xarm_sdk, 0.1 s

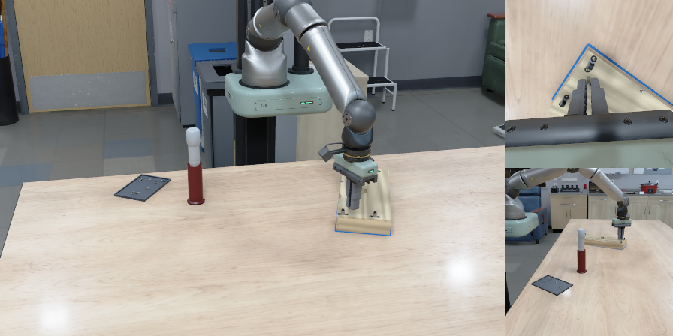R 683 87 67, -1 0 -100, -95 -32 1, 6. Base. Camera 2040 -420 771, -90 17 -39, 19 98 0
arm.set_servo_cartesian([683.1, 87.2, 67.4, 179.6, 0.0, -71.0])
arm.set_gripper_position(46)
base.move(0.0, 0.0, 0.0)

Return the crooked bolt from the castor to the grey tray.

arm.set_servo_cartesian([682.5, 88.0, 73.4, 179.6, 0.0, -71.1])
arm.set_gripper_position(3)
